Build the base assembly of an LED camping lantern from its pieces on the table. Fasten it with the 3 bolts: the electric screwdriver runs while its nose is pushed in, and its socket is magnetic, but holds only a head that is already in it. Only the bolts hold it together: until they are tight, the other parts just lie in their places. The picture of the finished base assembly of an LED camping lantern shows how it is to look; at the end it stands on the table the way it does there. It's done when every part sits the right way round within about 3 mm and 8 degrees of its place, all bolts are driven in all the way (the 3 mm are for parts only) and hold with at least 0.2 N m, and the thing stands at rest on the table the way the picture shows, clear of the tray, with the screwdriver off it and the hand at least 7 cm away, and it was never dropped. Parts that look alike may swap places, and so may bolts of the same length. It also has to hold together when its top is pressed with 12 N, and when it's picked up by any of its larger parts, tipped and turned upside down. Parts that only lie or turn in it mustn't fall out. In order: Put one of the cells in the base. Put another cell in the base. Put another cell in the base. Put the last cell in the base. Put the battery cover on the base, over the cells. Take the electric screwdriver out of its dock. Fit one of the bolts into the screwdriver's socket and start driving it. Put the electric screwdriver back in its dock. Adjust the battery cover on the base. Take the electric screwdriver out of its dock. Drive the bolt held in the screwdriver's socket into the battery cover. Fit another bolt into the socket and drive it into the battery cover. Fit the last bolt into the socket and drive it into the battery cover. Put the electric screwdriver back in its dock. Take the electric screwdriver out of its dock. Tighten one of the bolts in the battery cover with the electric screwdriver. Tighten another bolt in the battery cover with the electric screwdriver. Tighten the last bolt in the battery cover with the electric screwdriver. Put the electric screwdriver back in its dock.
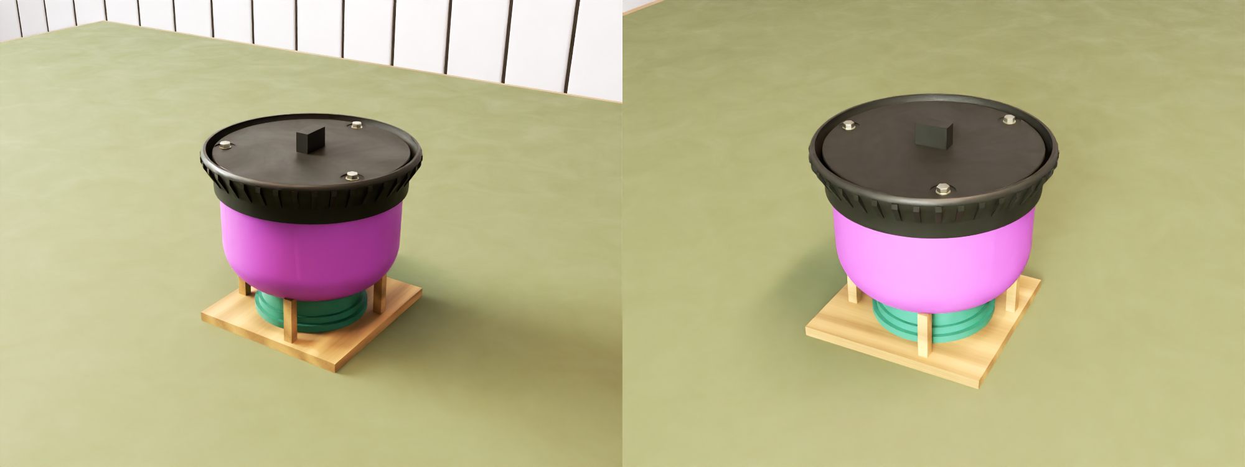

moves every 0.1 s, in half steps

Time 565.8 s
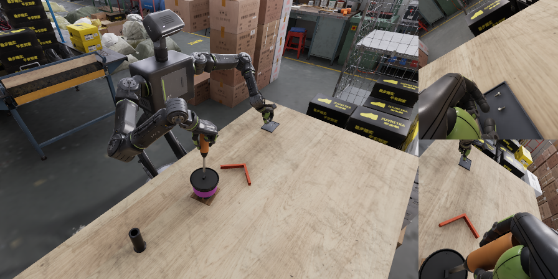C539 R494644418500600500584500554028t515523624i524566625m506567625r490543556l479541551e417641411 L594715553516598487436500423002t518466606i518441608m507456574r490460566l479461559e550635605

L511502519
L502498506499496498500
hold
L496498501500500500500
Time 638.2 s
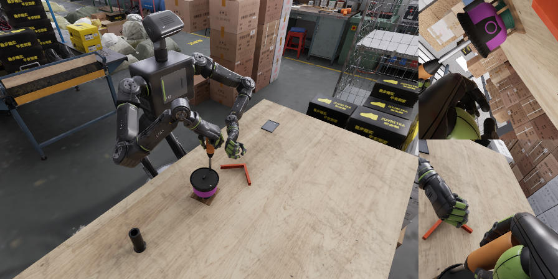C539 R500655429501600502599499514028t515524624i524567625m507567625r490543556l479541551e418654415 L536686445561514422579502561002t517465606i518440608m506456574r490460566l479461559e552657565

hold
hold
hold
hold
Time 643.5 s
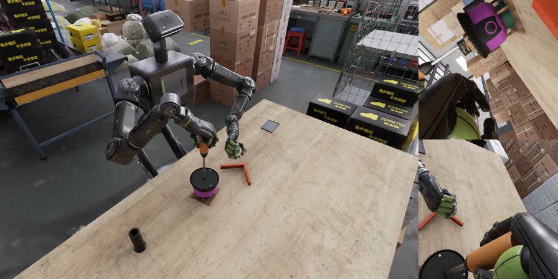C539 R493644417501600502599499514028t515524624i524567625m507567625r490543556l479541551e414646411 L536686445561514422579502561002t517465606i518440608m506456574r490460566l479461559e552657565

hold
hold
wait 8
Rt501521494
hold
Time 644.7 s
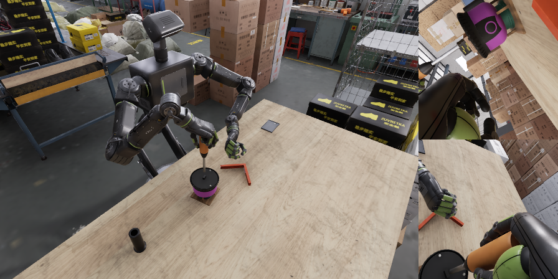C539 R493644417501600502599499514028t515524624i524567625m506567625r490543556l479541551e414646411 L536686445561514422579502561002t517465606i518440608m506456574r490460566l479461559e552657565

hold
hold
Rt502521494
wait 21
B500506500
B500519500
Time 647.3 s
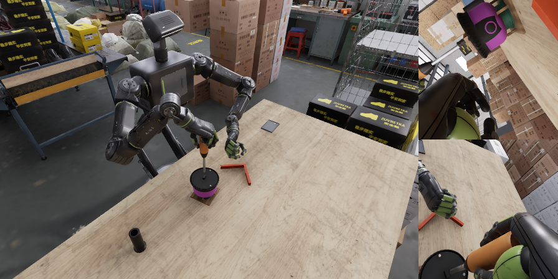C539 R493644417501600502599499514028t515524624i524567625m506567625r490543556l479541551e415646412 L537686445561514422579501561002t517465606i518440608m506456574r490460566l479461559e553657566

B500534500
B500546500
B500553500
B500554500
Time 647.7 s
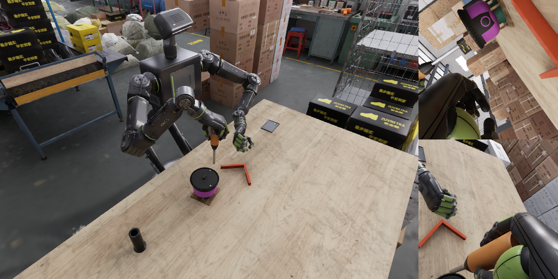C539 R506644432501600502599499514028t515524624i524567625m506567625r490543556l479541551e427645425 L549686459561514422579502562002t517465606i518440608m506456574r490460566l479461559e565658580

B500549500
B500539500
B500526500
hold
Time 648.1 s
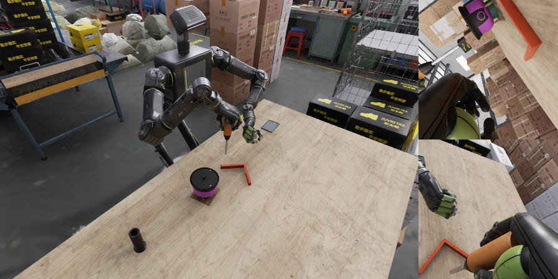C539 R518643445500600502599499514028t515524624i524567625m506567625r490543556l479541551e438646438 L561686472561514422579502561002t517465606i518440608m506456574r490460566l479461559e576657592

hold
hold
hold
hold
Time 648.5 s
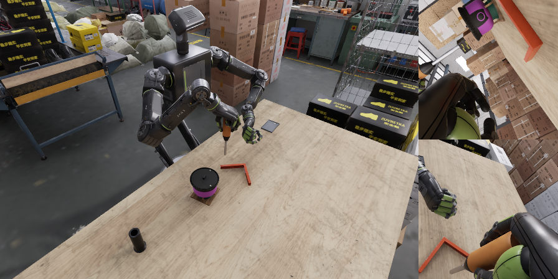C539 R517644443501600502599499514028t515524624i524567625m506567625r490543556l479541551e438646438 L560686471561514422579501561002t517465606i518440608m506456574r490460566l479461559e576657592

hold
hold
hold
hold
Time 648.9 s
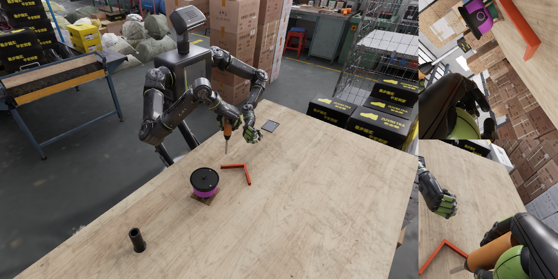C539 R518644445501600502599499514028t515524624i524567625m506567625r490543556l479541551e438646439 L561686472561514422579502561002t517465606i518440608m506456574r490460566l479461559e576657593

hold
hold
hold
L502496506501500502500
L509488518507500506500
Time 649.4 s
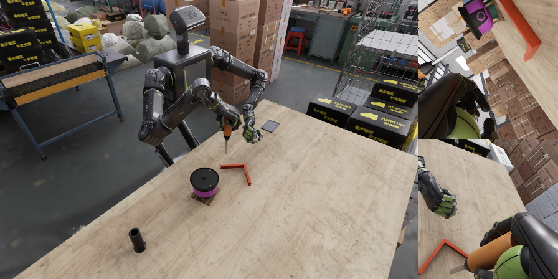C539 R518644444501600502599499514028t515524624i524567625m506567625r490543556l479541551e438646439 L561686472561515422579502561002t517465606i518440608m506456574r490460566l479461559e577657593

L517482534515498511500
L525484550522498518500
L533492560527498520500
L536500561527496522500
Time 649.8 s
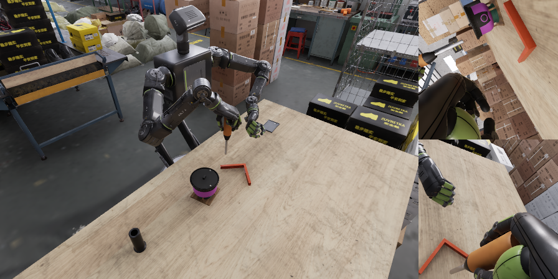C539 R518644444501600502599499514028t515524624i524567625m506567625r490543556l479541551e438646439 L566684482559533426578502563002t517465606i518440608m506456574r490460566l479461559e582643599

L536506561528496524500
L535514559528498524500
L535516559528498524500
L537518559528498524500
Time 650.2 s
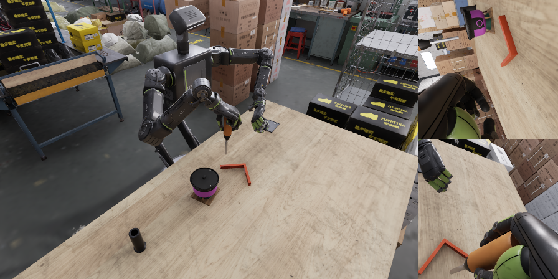C539 R518644444501600502599499514028t515524624i524567625m506567625r490543556l479541551e438646439 L574688495552557436576502564002t517465606i518440608m506456574r490460566l479461559e583627606

L540520560528496524500
L540524560528496524500
L538526556527496522500
L532522546524498519500
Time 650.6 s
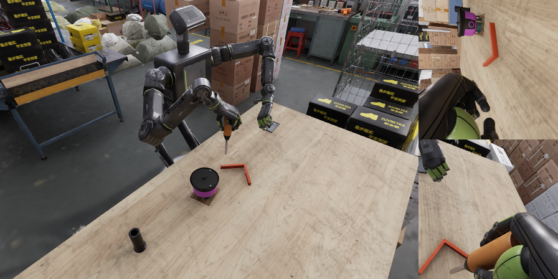C539 R518644445501600502599499514028t515524624i524567625m506567625r490543556l479541551e438646439 L582694508542576451575502567002t517465606i518440608m506456574r490460566l479461559e582611606

Rt503521494 L523516534518498515500e497474486
L519514529516498513500e500498500
L522518537518498515500e501504502
Rt502521494 L530522544522498519500e501504497
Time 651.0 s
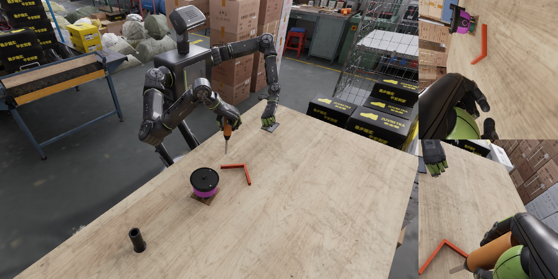C539 R518644444501600502599499514028t515524624i524567625m506567625r490543556l479541551e438645439 L587698516533586462574502568002t517465606i518440608m506456574r490460566l479461559e582608605

L535524553526498522500e501508497
L536522557526498524500e502514499
L535520559526496524500e504522500
L536522557526496524500e507532495
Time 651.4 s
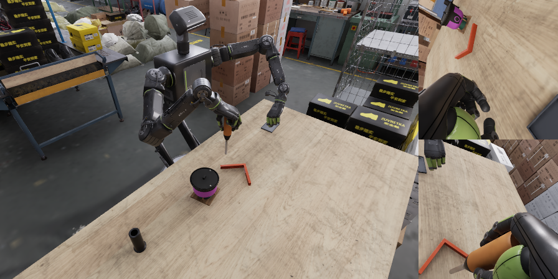C539 R518644444501600502599499514028t515524624i524567625m506567625r490543556l479541551e438646439 L594704528517596480572502569002t517465606i518440608m506456574r490460566l479461559e582611606

L536526555526498524500e507540489
L534530558526498524500e507548485
L535528559526498524500e506552481
Rt501521494 L536528557526498524500e505556473
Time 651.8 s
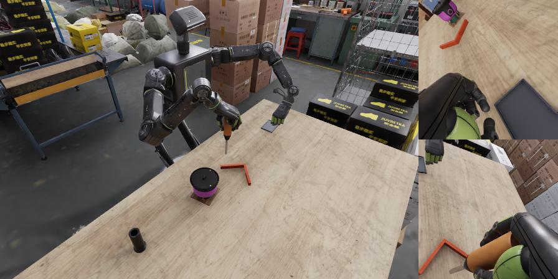C539 R518644444501600502599499514028t515524624i524567625m506567625r490543556l479541551e439646438 L602710541499600499570501571002t517465606i518440608m506456574r490460566l479461559e583620604

L532526552526498522500
L526518541520498518500e500550466
L516510526512498510500
L505504513506498504500
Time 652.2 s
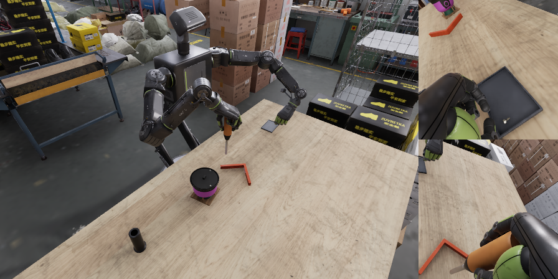C539 R518644445501600502599499514028t515524624i524567625m506567625r490543556l479541551e439646438 L608715551485598514569500572002t517465606i518440608m506456574r490460566l479461559e584630598

L499498503
Rt502521494
hold
hold
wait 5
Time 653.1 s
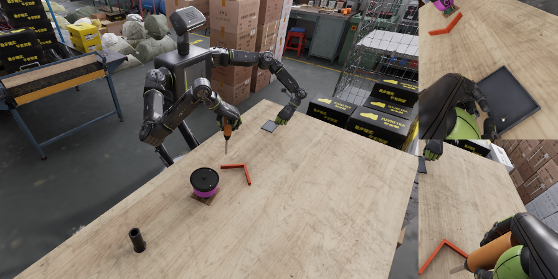C539 R518644445501600502599499514028t515524624i524567625m506567625r490543556l479541551e439646438 L608715551485598514569500572002t517465606i518440608m506456574r490460566l479461559e584631598

hold
L497498503500498500500
L493502511504488499500
L489506517507476495500
L486508520508470493500
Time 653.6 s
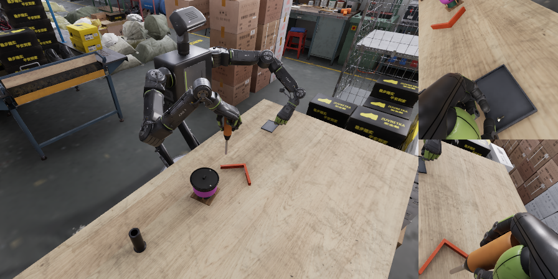C539 R518644444501600502599499514028t515524624i524567625m506567625r490543556l479541551e439646438 L607716553485598515564498576002t517465606i518440608m506456574r490460566l479461559e584629602

L486508520509472495500
L490512512505482496500
L495514504
hold
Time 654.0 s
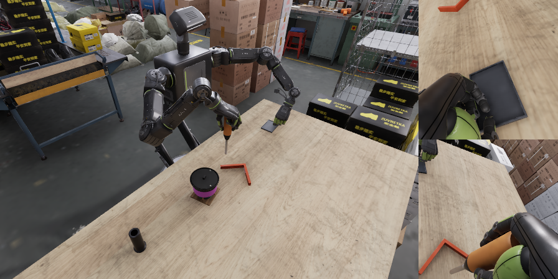C539 R518643445501600502599499514028t515524624i524567625m506567625r490543556l479541551e439646438 L605719556486597517551492586002t517465606i518440608m506456574r490460566l479461559e583627607

L498500501
hold
hold
Le498516507
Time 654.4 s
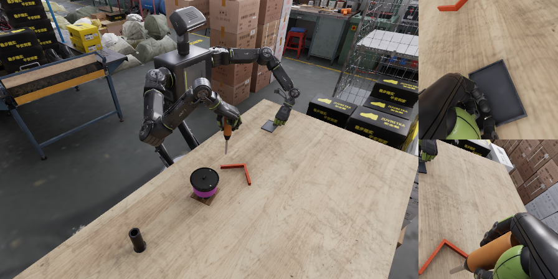C539 R518644445501600502599499514028t515524624i524567625m506567625r490543556l479541551e439646438 L605720556486597517551492586002t517465606i518440608m506456574r490460566l479461559e583628607

hold
hold
L497500499
hold
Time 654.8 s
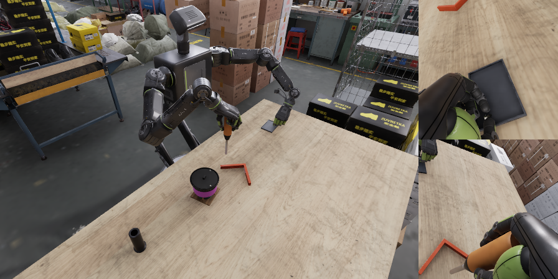C539 R518644445501600502599499514028t515524624i524567625m506567625r490543556l479541551e438646438 L605720556486597517551492586002t517465606i518440608m506456574r490460566l479461559e583629609

L497498499
hold
L498500501
L498500501
Rm500489496
hold
Lt500496501i500506500
hold
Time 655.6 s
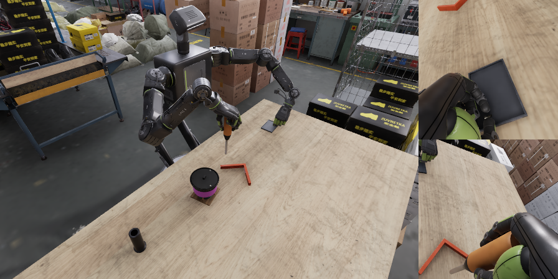C539 R518644445501600502599499514028t515524624i524567625m506567625r490543556l479541551e438646438 L605720556486597517551492586002t517465606i518440608m506456574r490460566l479461559e583630608

Li501506499
Lt500498500i501505499
hold
Lt500497500
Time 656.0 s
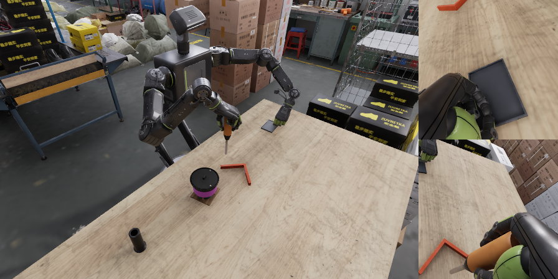C539 R518644445501600502599499514028t515524624i524567625m507567625r490543556l479541551e438646438 L605720556486597517551492586000t518461606i519447608m506456574r490460566l479461559e583630608

Lt500500499i500501499
Lt500498498i500504498m500500498r500500498l500500499
L497498499t500498498m500500497r500500497l500500497
Li501504498m500500497
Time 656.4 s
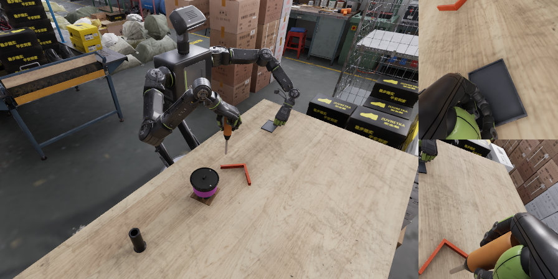C539 R518644445501600502599499514028t515524624i524567625m507567625r490543556l479541551e438646438 L605720556486597517551492586000t517461606i519448608m506456572r490460564l479460558e583630608

Rt503521494 L497500499t501496498m500500497r500500497
Lm500500497r500500497l501499498
Lm500500497l501499498
Rt502521494 Lm500500497r500500497l500499498
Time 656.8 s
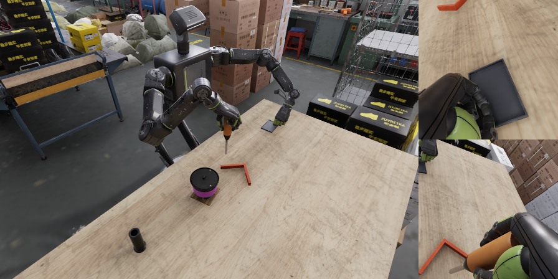C539 R518644445501600502599499514028t515524624i524567625m507567625r490543556l479541551e438646438 L605720555486597517551492586000t518461606i520448608m506456568r490460561l479460555e583630608

Lm500500497l500500498
L498500501m500500497r500499498l500500498
Lm500499498l500499498
hold
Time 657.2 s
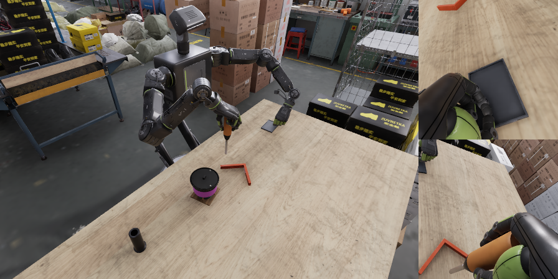C539 R518644445501600502599499514028t515524624i524567625m507567625r490543556l479541551e438646438 L605721555486597517551492586000t518461606i520448608m506456565r490459559l479459553e583630608

Rt501521494 Lr499499499
hold
Lt500497499
L497498503
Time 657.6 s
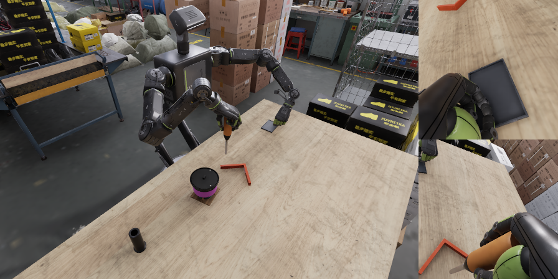C539 R518644445501600502599499514028t515524624i524567625m507567625r490543556l479541551e438646438 L605721555486597517551492586000t518461606i520448608m506455564r490458558l478458552e583630608

hold
hold
L498500501
hold
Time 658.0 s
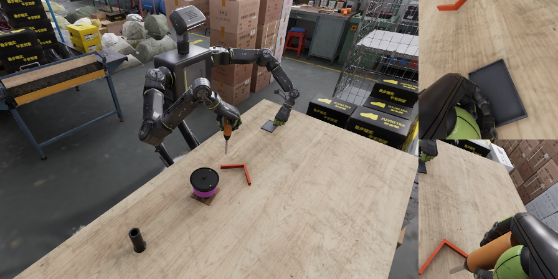C539 R518644445501600502599499514028t515524624i524567625m507567625r490543556l479541551e438646438 L605721555486597517551492586000t518461606i520448608m506455564r490458558l478458552e583630608

hold
hold
L498498501
hold
hold
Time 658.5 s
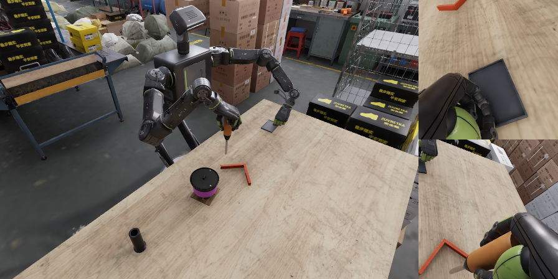C539 R518644445501600502599499514028t515524624i524567625m507567625r490543556l479541551e438646438 L605720555486597517551492586000t518461606i520448608m506455564r490458558l478458552e583630608

hold
Ri498489497
Le483576541
hold
hold
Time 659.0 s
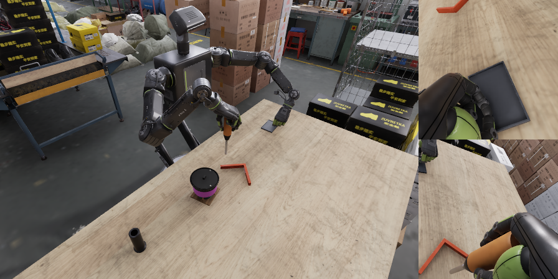C539 R518644444501600502599499514028t515524624i523567625m507567625r490543556l479541551e439646438 L604721554485597517552493585000t518461606i520449608m506455564r490458558l478458552e581637612

hold
hold
hold
hold
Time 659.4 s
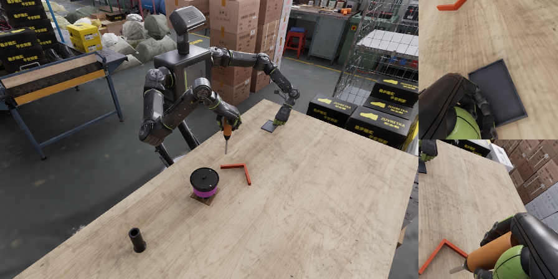C539 R518644444501600502599499514028t515524624i523567625m507567625r490543556l479541551e439646438 L605720555486597517551492586000t518461606i520448608m506455564r490458558l478458552e581639614

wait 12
Ri499490497
hold
hold
hold
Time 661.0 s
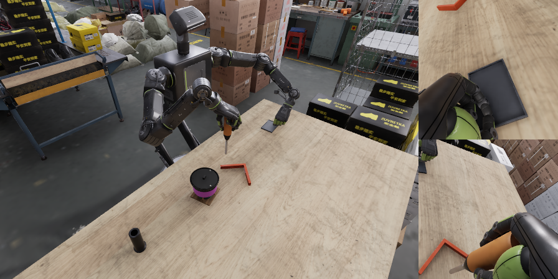C539 R518644445501600502599499514028t515524624i524567625m507567625r490543556l479541551e439646438 L605720555486597517551492586000t518461606i520448608m506455564r490458558l478458552e581639614

L498496501
L498492501497502499500
L498486501497502497500
L496478501496504495500
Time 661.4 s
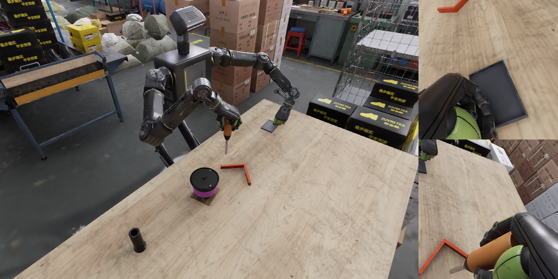C539 R518644445501600502599499514028t515524624i524567625m507567625r490543556l479541551e439646438 L605719555487598516552493585000t518461606i520448608m506455564r490458558l478458552e580638615

L496470500495506493500
Rm499489495 L492466495495506491500
L482462479491508488500
L471460462487512483500
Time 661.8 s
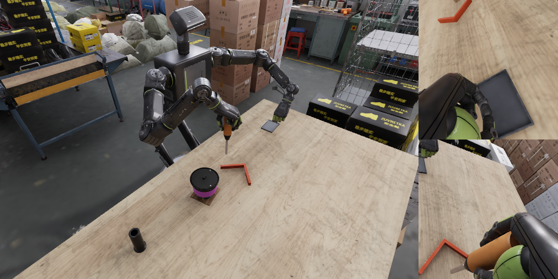C539 R518644445501600502599499514028t515524624i524567625m506567625r490543556l479541551e439646438 L603713553494599512555493583000t518461606i520448608m506455564r490458558l478458552e580635619

L458456445483516478500
L450456435481520477500
L445460429477520479500
L445470427477520479500
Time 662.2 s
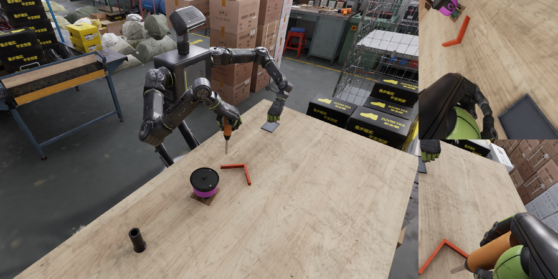C539 R518644445501600502599499514028t515524624i524567625m506567625r490543556l479541551e439646438 L593704537513599495566495575000t518461606i520449608m506455564r490458558l478458552e579632621

L447476428477520479500
Rm500490496 L448480430475520479500
L445482429473520480500
L444482429473520480500e508500471
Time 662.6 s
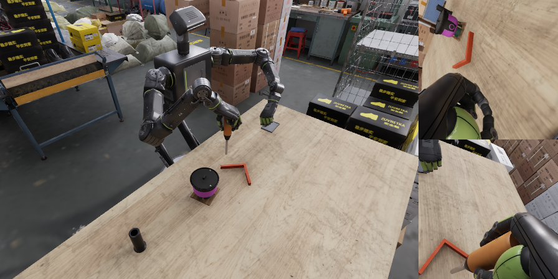C539 R518644445501600502599499514028t515524624i524567625m506567625r490543556l479541551e439646438 L582700520526593475576496565000t518461606i520449608m506455564r490458558l478458552e580632618

Rt501521494 L445480427474520482500
L449478427472520483500
L452480428470520483500
L452482430471520485500
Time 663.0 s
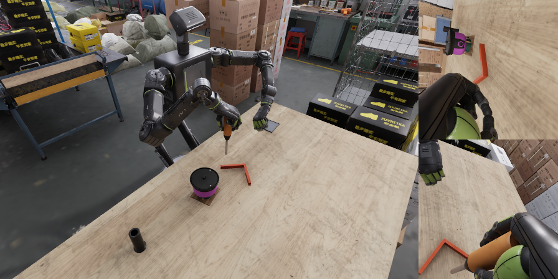C539 R518644444501600502599499514028t514524624i524567625m506567625r490543556l479541551e439646438 L572695504532582452585498553000t518461606i520449608m506455564r490458558l478458552e582634610

L451482427472520487500
L452480424472520487500
L452484422469520486500
L450486425468520489500
